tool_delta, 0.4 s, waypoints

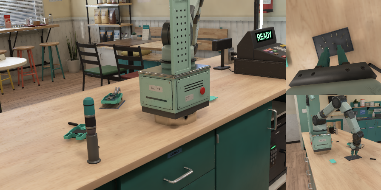R 177 498 2048, -34 90 -29, -71 -4 70, 27. Camera 552, -1 26 97, 100 5 0

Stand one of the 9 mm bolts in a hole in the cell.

R542500527493555513500
